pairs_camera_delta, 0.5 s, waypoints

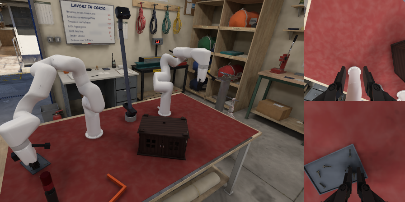R -638 345 890, 7 84 54, 56 41 -71, 10. L 385 -118 1317, -5 91 42, -44 36 -82, 40. Camera 762, 5 -90 -42

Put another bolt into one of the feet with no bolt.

R: position x=+1 y=+8 z=+2 rotation rx=-0.2 ry=+4.8 rz=+2.2 | L: position x=+0 y=+0 z=+0
